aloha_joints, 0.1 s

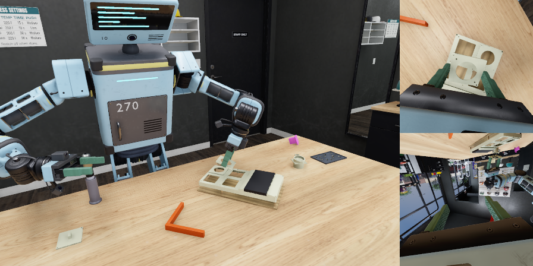R joints 27 69 -32 113 -11 33 -117, 437 -227 1000, 42 91 -1, -90 42 -11, 84. L joints 64 51 -52 103 -94 95 -94, 420 254 888, -22 -29 -93, -68 73 -6, 73. Torso joints 466. Base. Camera 1159 -225 1294, -85 42 -31, 45 89 -5
[1.124, 0.891, -0.903, 1.800, -1.642, 1.662, -1.642, 0.66, 0.478, 1.210, -0.565, 1.973, -0.193, 0.584, -2.042, 0.76, 0.466, 0.000, 0.000, 0.000]

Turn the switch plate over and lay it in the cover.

[1.097, 0.966, -0.929, 1.888, -1.772, 1.619, -1.682, 0.54, 0.453, 1.268, -0.550, 1.938, -0.110, 0.647, -1.942, 0.76, 0.466, 0.000, 0.000, 0.000]
